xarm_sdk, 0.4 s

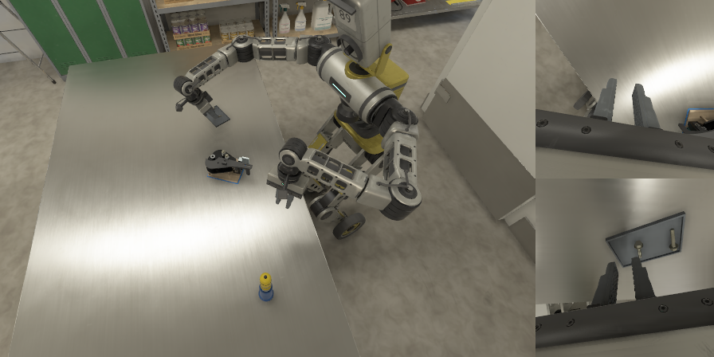R 476 -346 820, -43 -2 -90, 6 -100 0, 20. L 462 231 933, 15 10 -98, 56 -83 0, 23. Base. Camera 715 603 1743, -26 -49 -83, -88 48 0
right.set_servo_cartesian([476.3, -345.6, 820.1, -179.8, 25.2, 3.5])
right.set_gripper_position(158)
left.set_servo_cartesian([462.0, 231.2, 933.1, 179.9, -10.3, 33.8])
left.set_gripper_position(181)
base.move(0.0, 0.0, 0.0)

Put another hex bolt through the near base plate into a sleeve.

right.set_servo_cartesian([470.0, -371.3, 802.4, -180.0, 25.2, 3.4])
left.set_servo_cartesian([462.1, 231.3, 932.3, 180.0, -10.3, 33.8])
